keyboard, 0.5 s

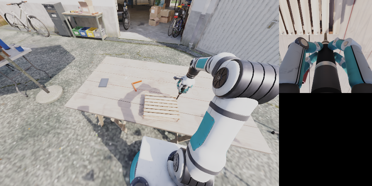R 362 600 516, -4 100 -1, 87 4 50, 29, tips 0 -22 145, 22 -8 145, 13 18 145, -13 17 144, -21 -7 145. Base. Head 13 51. Camera 1578, 0 78 63, 100 0 0

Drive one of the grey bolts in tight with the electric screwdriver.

> f2 s1 x15 little 0 0 1
